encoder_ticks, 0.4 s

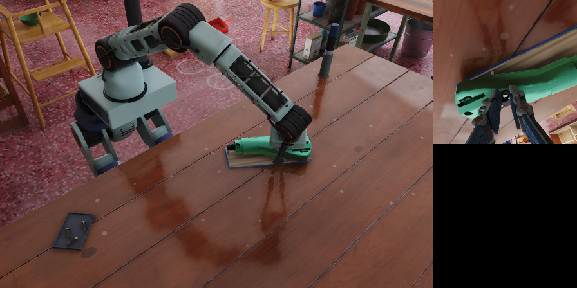R joints -4 55 15 72 20 72 54, 524 258 75, -38 43 -82, -74 -67 -1, 16. Torso joints 279. Base. Camera 1043 -471 880, -56 49 -68, 66 75 0
2002,2672,2221,2862,2274,2873,2658,16,279,0,0,2048

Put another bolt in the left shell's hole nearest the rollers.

2008,2665,2220,2811,2251,2962,2643,26,279,0,0,2048
